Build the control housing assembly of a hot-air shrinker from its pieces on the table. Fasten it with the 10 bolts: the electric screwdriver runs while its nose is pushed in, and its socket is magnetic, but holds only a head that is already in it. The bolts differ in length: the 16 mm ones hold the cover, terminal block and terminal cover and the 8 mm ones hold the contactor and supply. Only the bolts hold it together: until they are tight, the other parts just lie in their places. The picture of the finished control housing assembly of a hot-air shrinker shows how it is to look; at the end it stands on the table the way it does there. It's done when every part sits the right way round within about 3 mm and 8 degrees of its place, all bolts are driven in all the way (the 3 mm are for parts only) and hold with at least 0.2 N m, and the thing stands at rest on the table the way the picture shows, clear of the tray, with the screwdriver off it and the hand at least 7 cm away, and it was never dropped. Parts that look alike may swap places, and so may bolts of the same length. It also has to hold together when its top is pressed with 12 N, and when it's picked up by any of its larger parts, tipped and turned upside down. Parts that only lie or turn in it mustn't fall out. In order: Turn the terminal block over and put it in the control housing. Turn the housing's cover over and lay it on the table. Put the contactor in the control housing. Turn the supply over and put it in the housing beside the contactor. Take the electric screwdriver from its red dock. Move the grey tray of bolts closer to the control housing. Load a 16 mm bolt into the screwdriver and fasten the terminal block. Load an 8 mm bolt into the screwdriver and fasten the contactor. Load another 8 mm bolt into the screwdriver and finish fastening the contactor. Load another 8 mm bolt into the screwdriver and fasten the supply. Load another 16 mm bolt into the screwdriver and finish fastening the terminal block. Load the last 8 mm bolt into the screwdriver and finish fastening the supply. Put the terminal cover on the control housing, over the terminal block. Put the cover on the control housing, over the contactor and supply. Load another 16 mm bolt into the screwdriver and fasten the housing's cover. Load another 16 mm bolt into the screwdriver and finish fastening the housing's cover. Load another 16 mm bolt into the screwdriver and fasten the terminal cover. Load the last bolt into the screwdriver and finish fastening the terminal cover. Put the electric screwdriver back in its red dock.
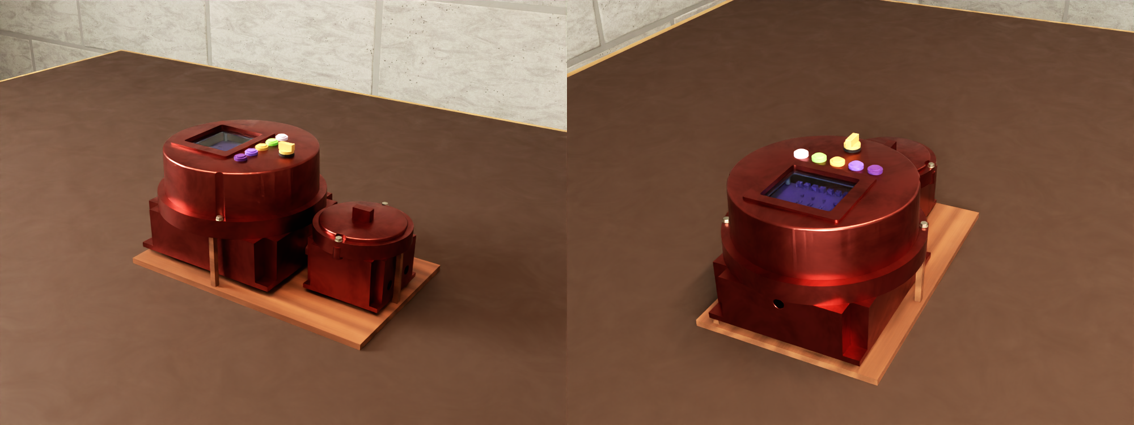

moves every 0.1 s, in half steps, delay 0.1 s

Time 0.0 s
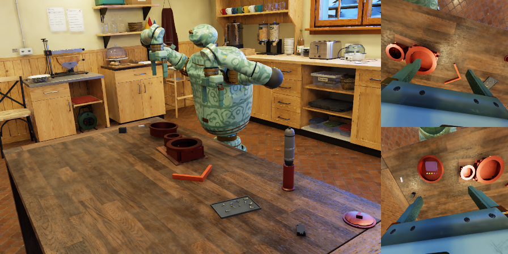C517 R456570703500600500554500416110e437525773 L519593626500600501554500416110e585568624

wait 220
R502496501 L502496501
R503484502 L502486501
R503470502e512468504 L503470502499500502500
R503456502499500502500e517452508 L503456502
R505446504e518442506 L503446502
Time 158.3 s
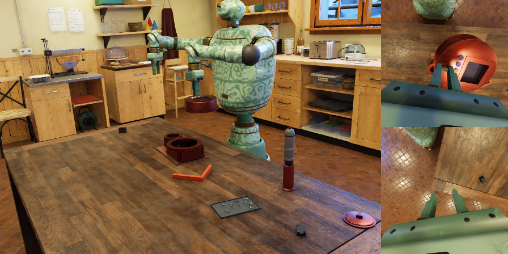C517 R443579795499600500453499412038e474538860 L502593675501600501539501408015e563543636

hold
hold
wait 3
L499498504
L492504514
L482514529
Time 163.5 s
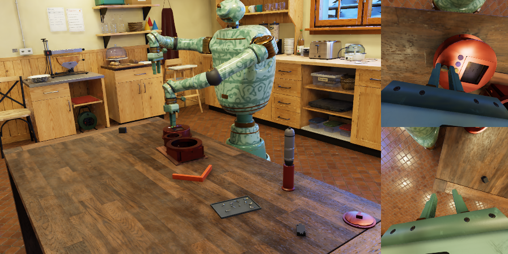C517 R444579796500600500453500412038e474538860 L467646728501600498539498408020e527573693

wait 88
R499502502 L502496501
R493512502500498500500 L502484501
R485528503500496500500 L501470498
R471548505500492500500 L501456498
R460564507500490500500 L498452499
R453576509500488500500 L500460500503500500500
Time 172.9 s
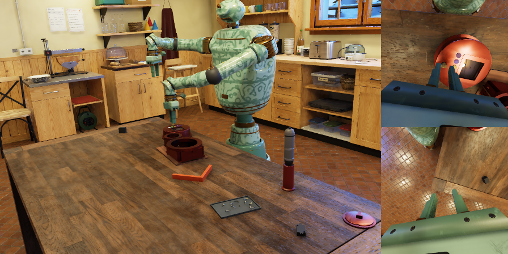C517 R439587797500600500457500410038e473540860 L467638728500600498539498408020e526569689

R451582511499486502500e490512490 L500472500506500499500
R451582511499486502500
R449582511500486503500 L501496498
R450584512500486503500
R449584514499486502500
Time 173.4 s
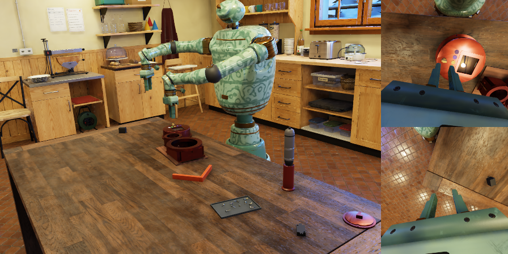C517 R427607799501600501467501406038e470544856 L467634728500600500539500408020e525568687

R447582513499486502500
R447580510499486502500
R449580511500486503500
R451578511500486503500
R452576506499488502500
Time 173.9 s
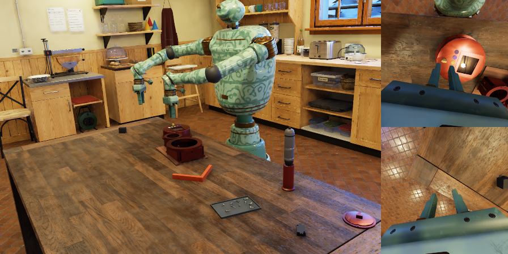C517 R411632803501600501481501402038e464554845 L467634728500600500539500408020e525568687

R458564503498490503500
R470544502499492504500
R483524502500496503500
hold
R497500500
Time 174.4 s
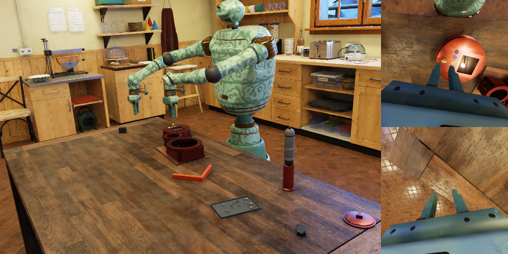C517 R403645804500600500488500401038e461561837 L467634728501600500539500408020e525568687

hold
hold
hold
B501501500
B503503500
B507506500
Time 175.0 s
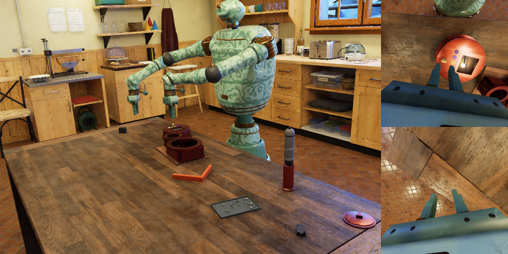C517 R403644803500600500488500401038e461561836 L467634728501600500539500408020e525568686

R501500498 B511510500
B514513500
B516516500
B519518500
B522520500
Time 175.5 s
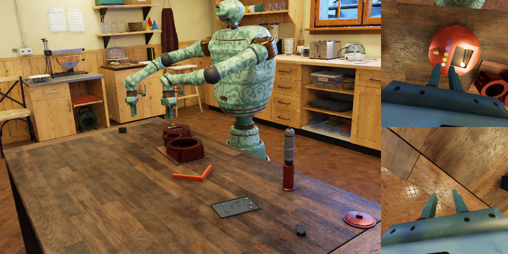C517 R400645793500600500488500401038e459561825 L464634717500600500539500408020e523568676

B523522500
B524524500
B526525500
B526524501
B525524501
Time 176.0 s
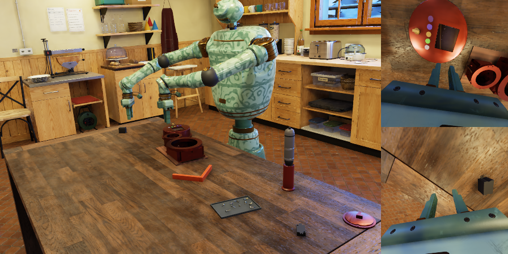C517 R396645774500600500488500401038e454561808 L460634699501600500539500408020e518568658

B525524500
B524522500
B522521500
B520519500
B518517500
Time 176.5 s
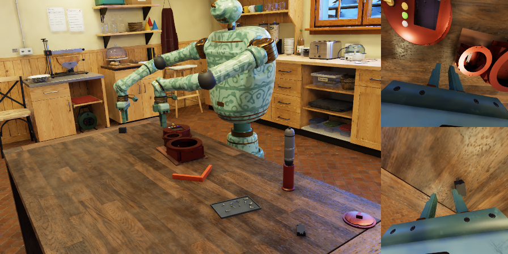C517 R392645758500600500488500401038e450561791 L456634683501600500539500408020e514568642

B515514500
B511511500
B508507500
B505504500
hold
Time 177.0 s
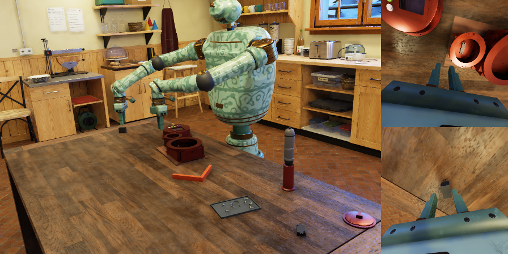C517 R390645750500600500488500401038e448561784 L454634675501600500539500408020e512568634

hold
hold
hold
hold
hold
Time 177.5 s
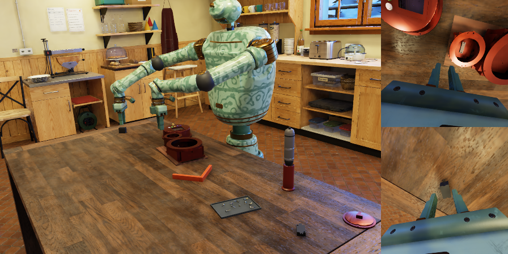C517 R390645750500600500488500401038e448561784 L454634675501600500539500408020e512568634

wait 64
R500504500
R497512498
R494520498
R494526498
R496526499
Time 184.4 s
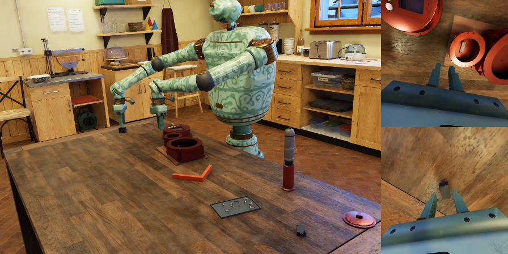C517 R389648750500600500488500401038e448563780 L454634675501600500539500408020e512568634

R500524500
R502518501
R500512500
R500508500
R502506501
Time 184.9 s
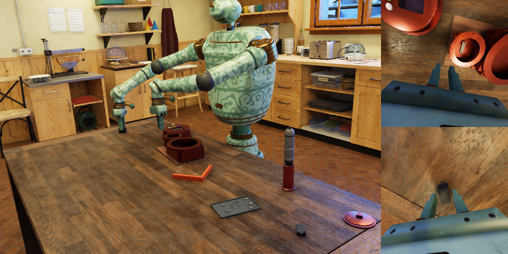C517 R388653750500600500488500401038e448566778 L454634675501600500539500408020e512568634

hold
hold
R501500498500500500462
hold
R502500501
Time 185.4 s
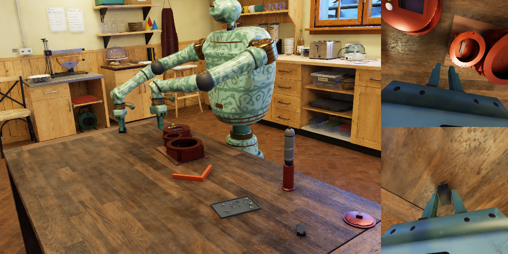C517 R389654750500600500488500401023e448566777 L454634675501600500539500408020e512568634

hold
R502498501
R502492501
R502482501
R500470500
R500462500
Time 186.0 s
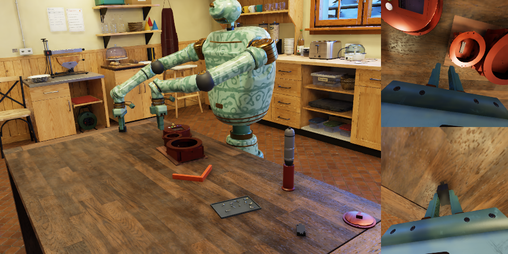C517 R389651750500600500488500401023e448565780 L454634675501600500539500408020e512568634

R501466498
R502478501
R500488500
hold
hold
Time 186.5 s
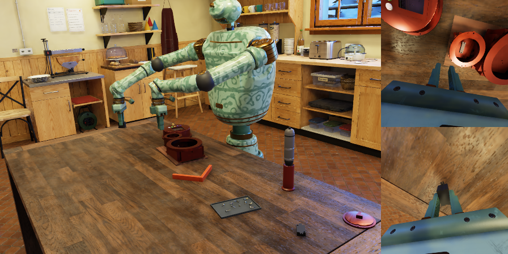C517 R389646750500600500488500401023e448562782 L454634675501600500539500408020e512568634

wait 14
R501490498 L506498492
R504476495 L513498483
R520470477500496500500 L526500462
R541472451500492500500 L538500441
R558478431500492500500 L546500424
